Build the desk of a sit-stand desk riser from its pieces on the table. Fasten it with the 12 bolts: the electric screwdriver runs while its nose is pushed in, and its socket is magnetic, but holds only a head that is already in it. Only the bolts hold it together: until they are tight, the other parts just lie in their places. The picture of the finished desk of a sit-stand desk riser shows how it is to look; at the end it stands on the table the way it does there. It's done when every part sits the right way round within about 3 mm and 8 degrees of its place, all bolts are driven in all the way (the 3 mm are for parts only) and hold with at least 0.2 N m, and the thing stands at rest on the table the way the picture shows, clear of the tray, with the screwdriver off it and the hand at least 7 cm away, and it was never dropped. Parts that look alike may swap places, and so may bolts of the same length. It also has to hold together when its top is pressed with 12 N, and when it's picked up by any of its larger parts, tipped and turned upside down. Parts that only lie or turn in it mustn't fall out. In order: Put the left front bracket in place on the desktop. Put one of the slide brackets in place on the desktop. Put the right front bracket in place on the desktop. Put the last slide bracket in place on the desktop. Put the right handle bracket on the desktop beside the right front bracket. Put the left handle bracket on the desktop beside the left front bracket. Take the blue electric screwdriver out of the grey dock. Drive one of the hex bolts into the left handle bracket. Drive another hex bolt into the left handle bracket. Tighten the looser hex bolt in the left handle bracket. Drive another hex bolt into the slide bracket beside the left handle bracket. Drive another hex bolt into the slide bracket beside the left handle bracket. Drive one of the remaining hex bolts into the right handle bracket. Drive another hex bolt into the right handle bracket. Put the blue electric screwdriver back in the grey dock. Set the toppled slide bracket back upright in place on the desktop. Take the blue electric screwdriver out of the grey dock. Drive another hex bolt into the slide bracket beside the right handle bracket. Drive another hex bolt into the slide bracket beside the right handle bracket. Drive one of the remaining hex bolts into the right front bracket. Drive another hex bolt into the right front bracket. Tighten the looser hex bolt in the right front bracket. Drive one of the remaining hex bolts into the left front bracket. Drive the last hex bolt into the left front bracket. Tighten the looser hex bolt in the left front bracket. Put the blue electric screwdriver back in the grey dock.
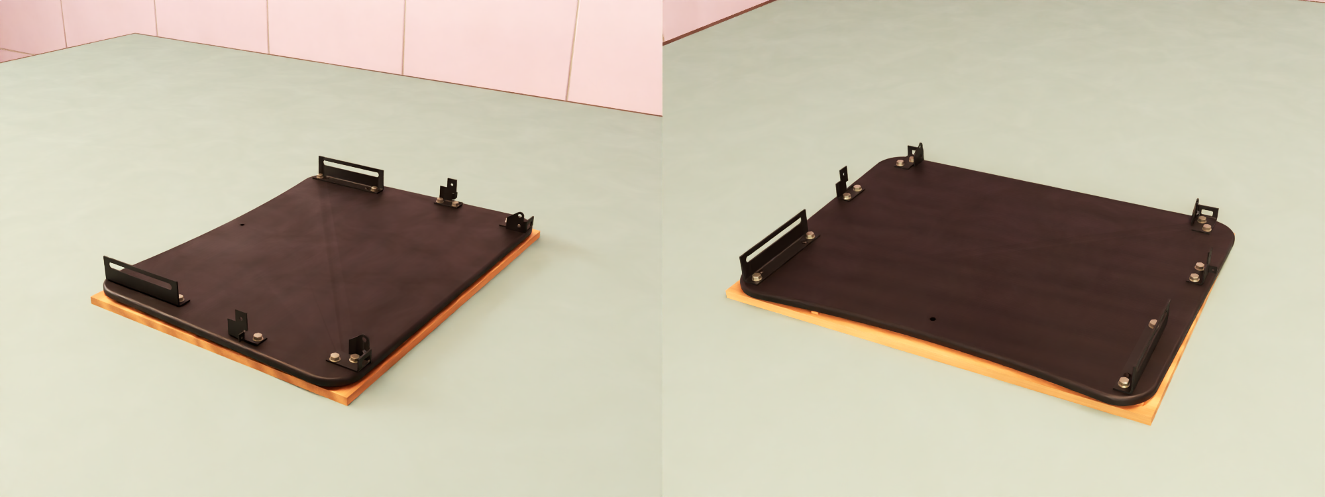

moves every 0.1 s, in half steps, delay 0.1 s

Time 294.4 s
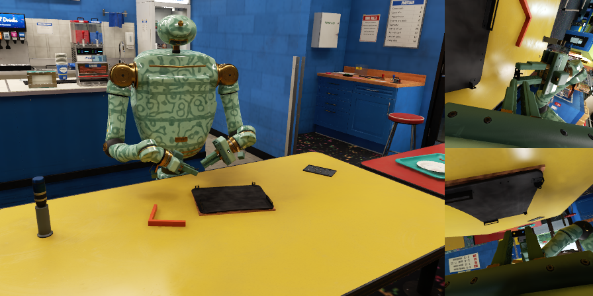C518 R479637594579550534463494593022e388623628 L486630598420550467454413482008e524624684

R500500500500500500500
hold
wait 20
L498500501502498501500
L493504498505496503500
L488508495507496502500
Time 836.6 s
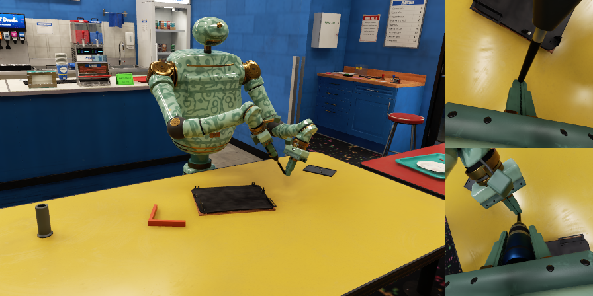C518 R561618614552582526520518404036e461592602 L578647622465592482454500589001e572613699

hold
hold
hold
hold
hold
hold
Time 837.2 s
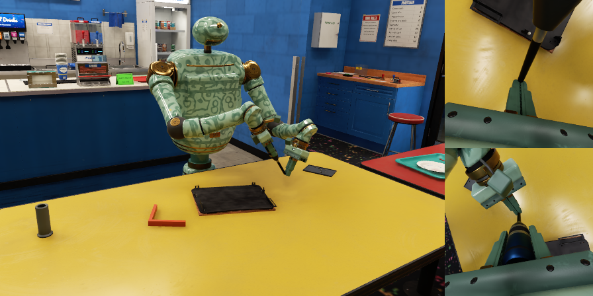C518 R561618614552582526520518404036e461592602 L578647622465592482454500589001e572613699

hold
hold
hold
hold
hold
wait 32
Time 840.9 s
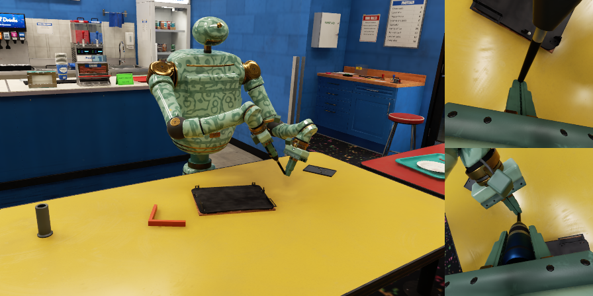C518 R561618614552582526520518404036e461592602 L578647622465592482454500589001e572613699

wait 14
L498498499501500502514
R499498502 L498498499501500502511
R499496502
hold
hold
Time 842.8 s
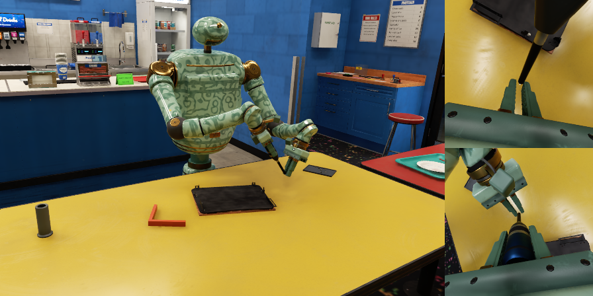C518 R561618614552581526520518404036e460592603 L577647621464592482454499589011e572612698

R496492499
R493486498
R486478493497500505500
R481474491496500507500
R486482493 L501494504
